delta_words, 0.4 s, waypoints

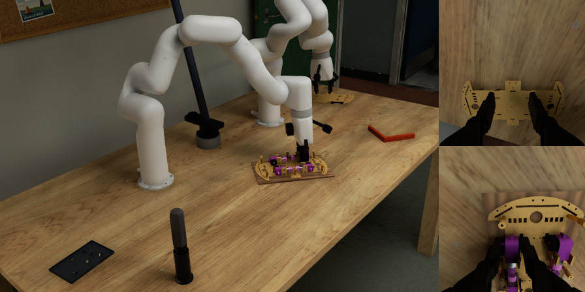R 258 771 1502, 5 100 -2, 9 -2 -100, 36. L 446 731 2072, 9 99 -4, -90 10 42, 54. Camera 815, -3 44 90, 100 6 0

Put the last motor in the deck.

R left 2 down 2 near 1 tipaway 2 ccw 2 tipright 1 close 35 L right 0
